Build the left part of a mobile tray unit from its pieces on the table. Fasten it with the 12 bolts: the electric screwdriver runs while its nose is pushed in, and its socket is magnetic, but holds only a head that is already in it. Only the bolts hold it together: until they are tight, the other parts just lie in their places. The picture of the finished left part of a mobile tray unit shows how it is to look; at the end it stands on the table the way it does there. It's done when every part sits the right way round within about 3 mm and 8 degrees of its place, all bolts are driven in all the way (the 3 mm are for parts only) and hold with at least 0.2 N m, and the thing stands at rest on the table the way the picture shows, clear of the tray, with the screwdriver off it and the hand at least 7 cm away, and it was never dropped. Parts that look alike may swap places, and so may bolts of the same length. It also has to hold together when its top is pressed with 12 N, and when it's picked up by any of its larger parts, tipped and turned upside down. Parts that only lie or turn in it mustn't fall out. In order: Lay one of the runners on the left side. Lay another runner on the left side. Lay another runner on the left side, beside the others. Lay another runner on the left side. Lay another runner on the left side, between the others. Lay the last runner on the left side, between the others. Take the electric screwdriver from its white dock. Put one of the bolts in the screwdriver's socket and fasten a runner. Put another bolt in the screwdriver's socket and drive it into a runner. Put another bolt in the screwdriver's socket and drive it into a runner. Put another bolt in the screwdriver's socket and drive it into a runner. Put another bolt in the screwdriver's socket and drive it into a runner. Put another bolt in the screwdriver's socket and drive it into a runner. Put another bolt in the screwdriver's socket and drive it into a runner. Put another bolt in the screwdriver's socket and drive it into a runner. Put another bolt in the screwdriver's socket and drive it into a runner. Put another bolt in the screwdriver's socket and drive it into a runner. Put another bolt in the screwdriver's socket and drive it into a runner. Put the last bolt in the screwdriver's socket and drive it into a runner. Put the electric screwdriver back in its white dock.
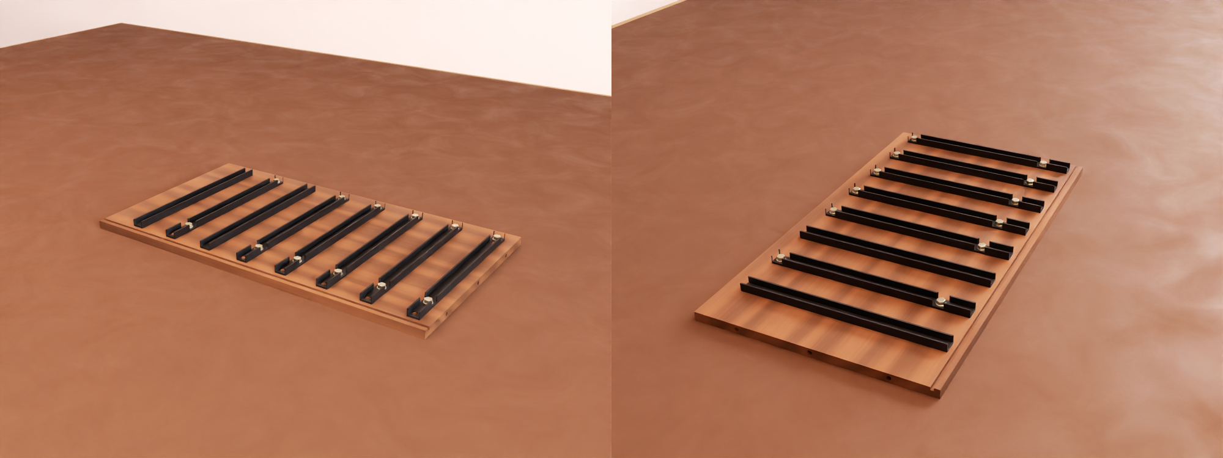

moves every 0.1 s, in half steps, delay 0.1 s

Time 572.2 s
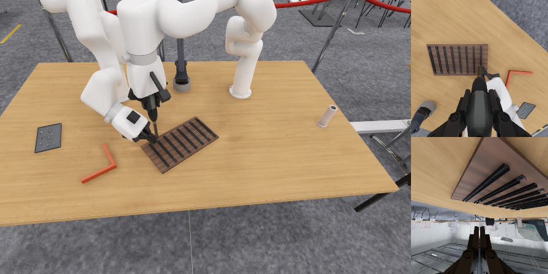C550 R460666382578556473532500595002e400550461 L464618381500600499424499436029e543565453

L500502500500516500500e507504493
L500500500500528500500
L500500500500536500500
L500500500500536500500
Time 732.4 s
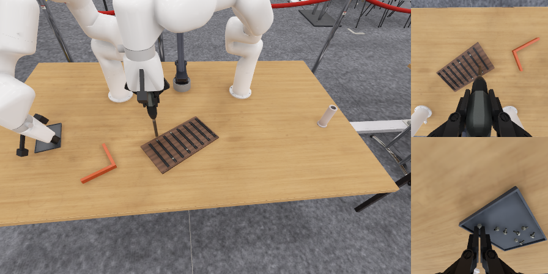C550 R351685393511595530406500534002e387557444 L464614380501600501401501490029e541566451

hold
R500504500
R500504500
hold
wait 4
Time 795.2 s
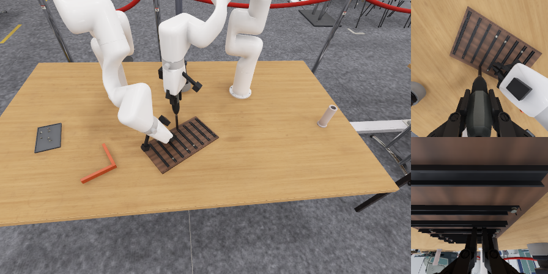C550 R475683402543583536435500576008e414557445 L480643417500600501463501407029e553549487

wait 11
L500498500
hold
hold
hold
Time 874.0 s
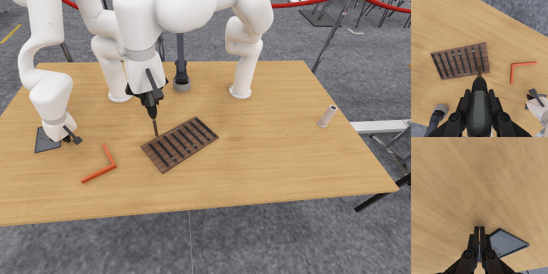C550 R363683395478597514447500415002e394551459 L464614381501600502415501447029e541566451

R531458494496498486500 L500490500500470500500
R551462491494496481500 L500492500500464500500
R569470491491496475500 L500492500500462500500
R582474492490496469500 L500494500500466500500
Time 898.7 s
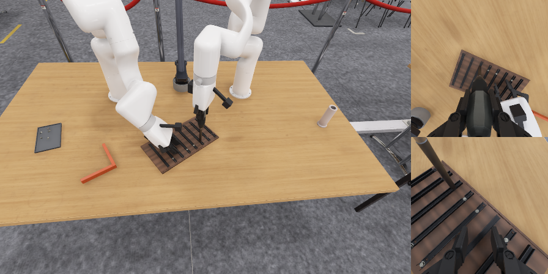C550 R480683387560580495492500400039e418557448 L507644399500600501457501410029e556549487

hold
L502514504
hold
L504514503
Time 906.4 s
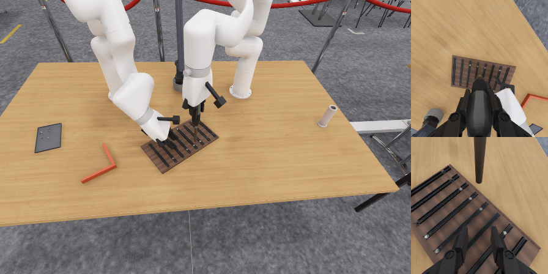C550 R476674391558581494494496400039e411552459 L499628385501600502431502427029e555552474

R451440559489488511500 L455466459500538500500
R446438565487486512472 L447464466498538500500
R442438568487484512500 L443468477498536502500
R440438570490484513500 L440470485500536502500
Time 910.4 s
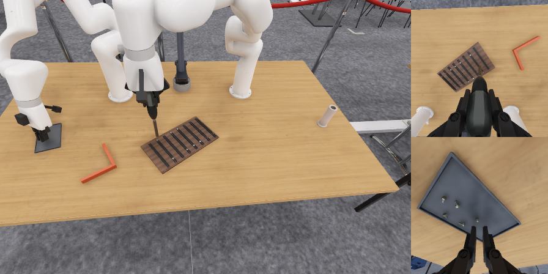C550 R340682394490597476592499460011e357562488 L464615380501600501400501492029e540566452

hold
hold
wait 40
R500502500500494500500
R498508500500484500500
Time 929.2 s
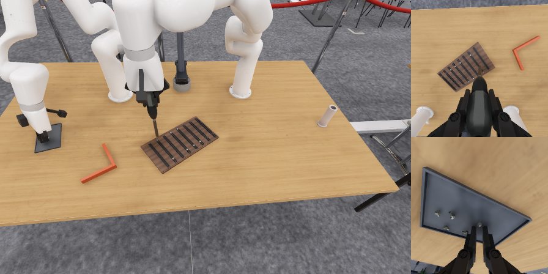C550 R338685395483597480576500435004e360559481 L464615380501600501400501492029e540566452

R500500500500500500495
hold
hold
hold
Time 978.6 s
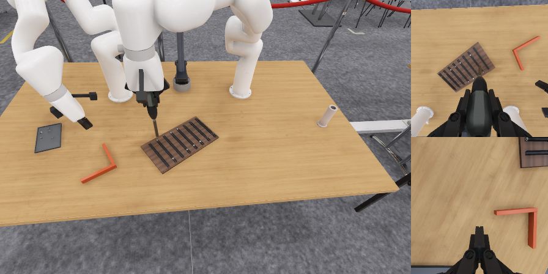C550 R390667400531595499553482417000e357564495 L464615380501600501400501492029e540566452

R482482514497498506514
R469472522495498511511
R455462528494496513500
R438452532492496517500
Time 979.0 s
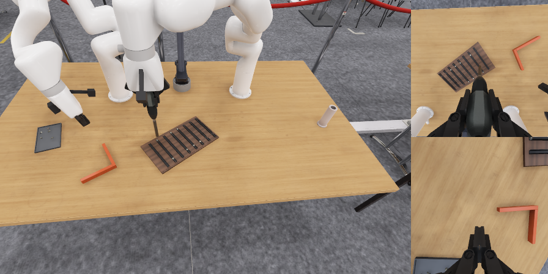C550 R385663403526597496555482418009e360567507 L464615380501600501400502492029e540566452

R427452531493494521500
R415468527493492525500
R407490514493492525500
R406514494493494525500e512492500
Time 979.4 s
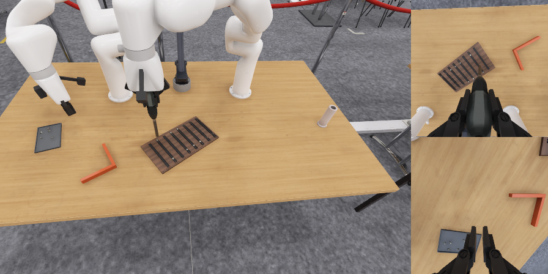C550 R369655409511599491561486422011e365571519 L464615380501600501400501492029e540566452

R416534476493494525500
R423552463493494525500
R430564456493492525500
R446570456493494523500
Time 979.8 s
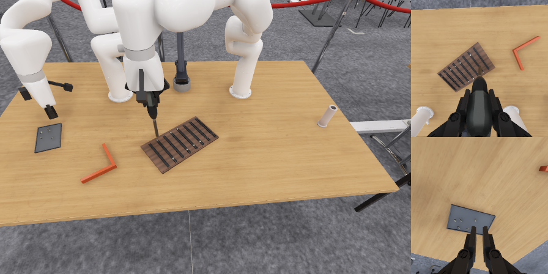C550 R351663404495599487566493425011e365564508 L464615380501600501400501492029e540566452

R457570461492496519500
R470564470494496515500e507466394
R477554481495498511500
R489538489497498506500
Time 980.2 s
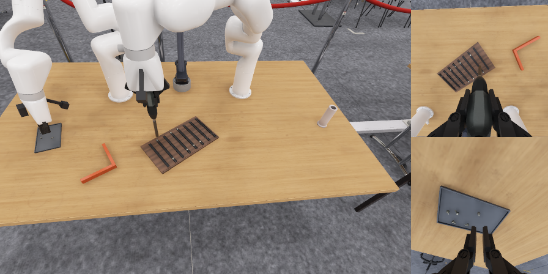C550 R343677397483597483569499428011e366557486 L464615380501600501400501492029e540566452

R493528495
R498516498
R500508500
R500504500
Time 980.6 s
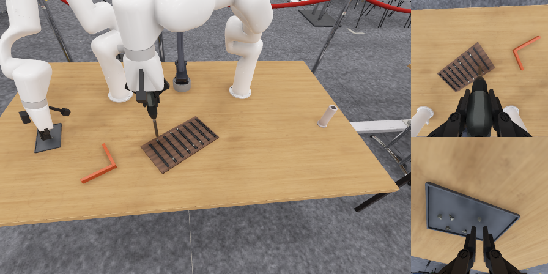C550 R342682396482597482569500428011e365557482 L464615380501600501400501492029e540566452

hold
hold
hold
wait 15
R502506500500494500500
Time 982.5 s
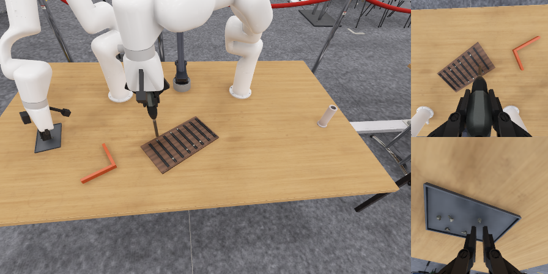C550 R342682396481597482569500428011e364557482 L464615380501600501400501492029e540566452

R504510499500488500500
R502512502
R500508502e497500492
R498506500
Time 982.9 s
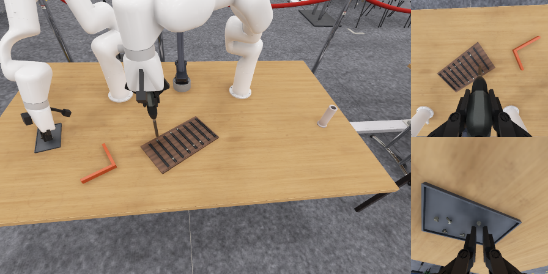C550 R342684396482597481573500432011e363558481 L464615380501600501400501492029e540566452

R500504498
R498504500
hold
R502502500500500500495
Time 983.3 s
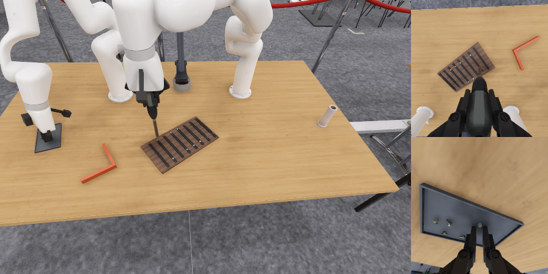C550 R342685396482597481573500432011e362558480 L464615380501600501400501492029e540566452

R502502500500500500495
R502502500500500500495
R498502500500500500494
R500496500
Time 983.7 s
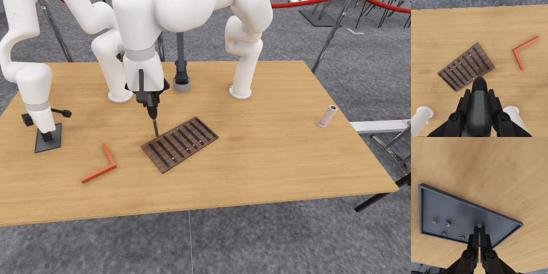C550 R342685396482597481573500432002e362558480 L464615380501600501400501492029e540566452

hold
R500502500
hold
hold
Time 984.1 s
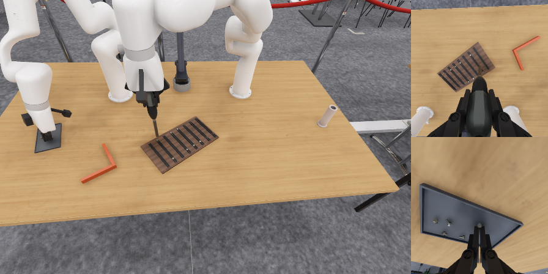C550 R342685396483597481573500432002e362558481 L464615380501600501400501492029e540566452

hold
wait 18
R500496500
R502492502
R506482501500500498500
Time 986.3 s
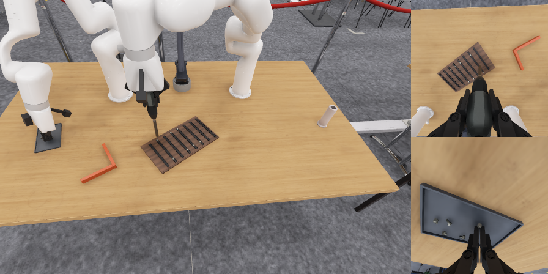C550 R342684396483597481573500432002e363558481 L464615380501600501400502492029e540566452

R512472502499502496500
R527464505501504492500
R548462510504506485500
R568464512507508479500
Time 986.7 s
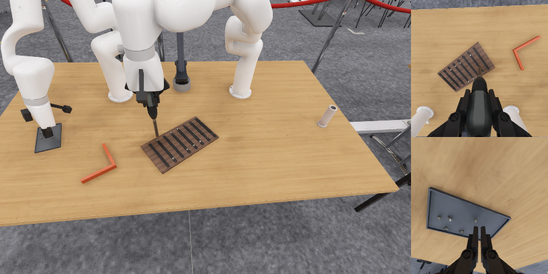C550 R348677397488598482571496430000e367556489 L464615380501600501400502492029e540566452

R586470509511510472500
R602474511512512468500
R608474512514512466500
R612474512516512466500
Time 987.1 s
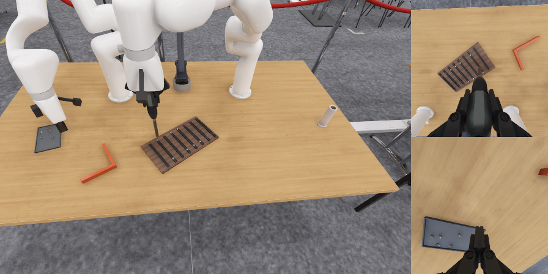C550 R368671400508599490564488424000e362561498 L464615380501600501400502492029e540566452

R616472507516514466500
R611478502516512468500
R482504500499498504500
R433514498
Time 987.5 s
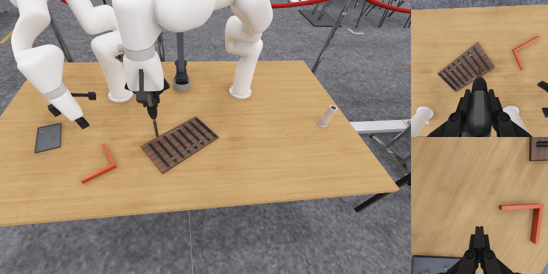C550 R383668401521598496558485420000e359563498 L464615380501600501400502492029e540566452

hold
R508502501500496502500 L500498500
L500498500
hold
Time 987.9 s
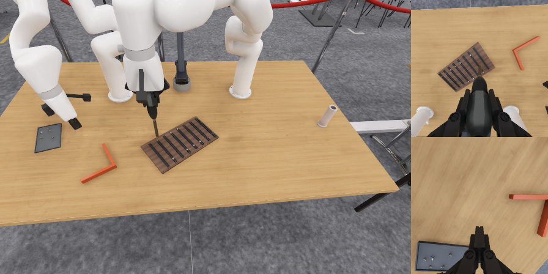C550 R378669400516598494560485421000e360563499 L464615380501600501400501492029e540566452

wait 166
R498500500
R493498505
R483496512499500504514
R471494524497498508511
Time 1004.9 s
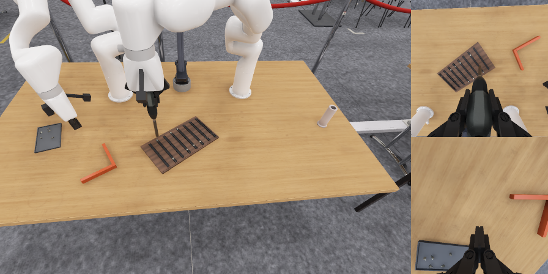C550 R376669401516598494560485421000e361563501 L464615380501600501400501492029e540566452

R458494534496496513500
R438496536494496515500
R427500529492494519500
R421504514493492521500
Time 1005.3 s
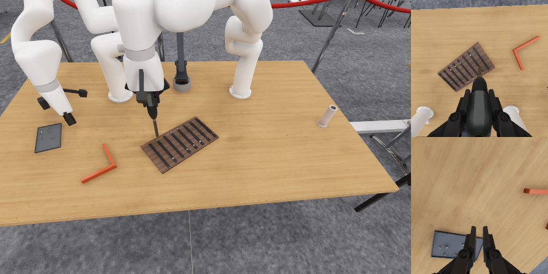C550 R366668408507599490563488423011e366566512 L464615380501600501400501492029e540566452

R419508496493492523500
R426516473493494523500e502472453
R434522456493494521500
R449530450494494519500
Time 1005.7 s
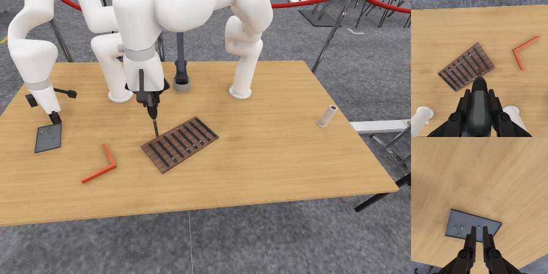C550 R350671405492599485568494427011e367561504 L464615380501600501400501492029e540566452

R460534453496496515500
R475536463497498510500
R483530476497500508500
R495528489
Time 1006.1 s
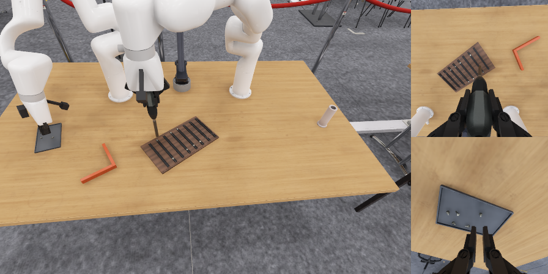C550 R342678397484597483570499429011e367556485 L464615380501600501400501492029e540566452

R498522498
R500516500498500500500
R502510498
hold
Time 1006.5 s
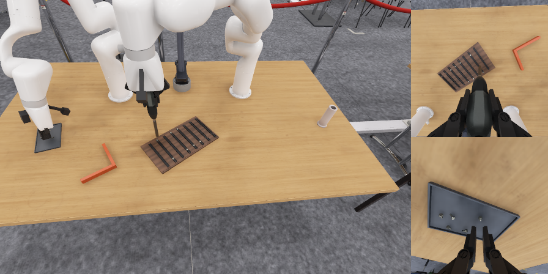C550 R342682396482597482571500429011e366556481 L464615380501600501400501492029e540566452

hold
R500500500
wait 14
R500502500
R502508500500496500500
R504512499
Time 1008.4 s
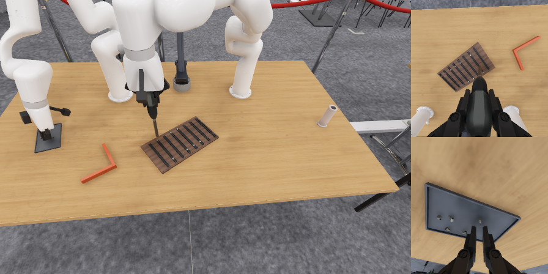C550 R342683396482597481571500430011e365556481 L464615380501600501400501492029e540566452

R502512502500496500500
R500508500
R498506502
R500504500
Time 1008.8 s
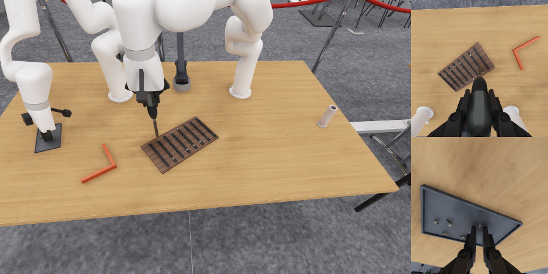C550 R342685396483597481572500431011e363557480 L464615380501600501400501492029e540566452

hold
R502502500
R502502500500500500494
R502502500500500500494
R502502500500500500494
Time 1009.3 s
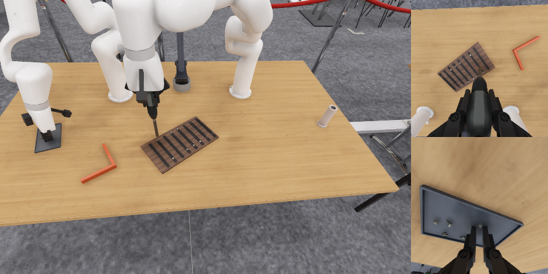C550 R342685396482597481572500431009e363557480 L464615380501600501400501492029e540566452

R502502500500500500491
R500496502
hold
R498504500
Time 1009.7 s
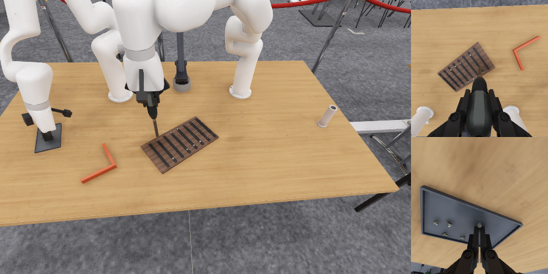C550 R342685396482597481572500431002e364557480 L464615380501600501400501492029e540566452

hold
hold
R502502498
R500500500
